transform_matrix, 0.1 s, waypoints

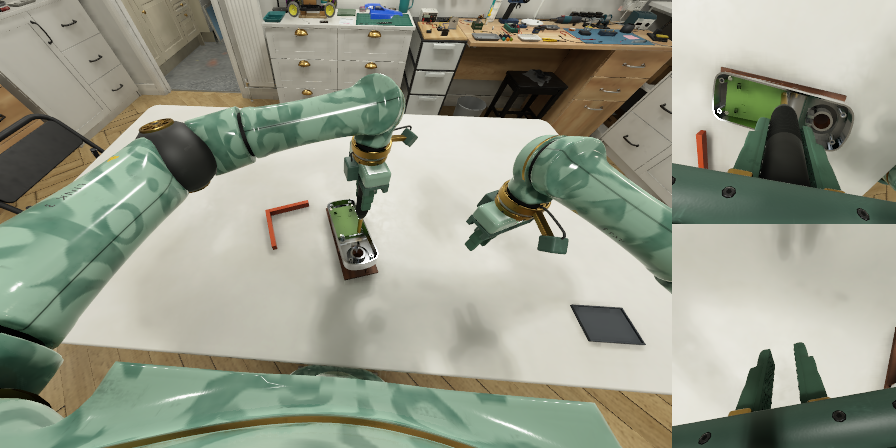R 421 -281 892, -1 0 -100, -43 90 0, 22. L 498 -33 923, 0 0 -100, -96 -29 0, 30. Base. Camera 158 5 1310, 57 4 -82, 7 -100 0
right matrix: -0.905 -0.426 -0.006 0.421 -0.426 0.905 0.000 -0.281 0.005 0.002 -1.000 0.892; gripper: 0.022
left matrix: 0.293 -0.956 -0.004 0.498 -0.956 -0.293 -0.004 -0.033 0.003 0.005 -1.000 0.923; gripper: 0.030
base: 0.000 0.000 0.000

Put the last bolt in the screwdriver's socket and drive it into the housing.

right matrix: -0.908 -0.419 -0.005 0.422 -0.419 0.908 0.004 -0.282 0.002 0.006 -1.000 0.891
left matrix: 0.292 -0.956 0.004 0.498 -0.956 -0.292 0.006 -0.033 -0.004 -0.005 -1.000 0.920; gripper: 0.015
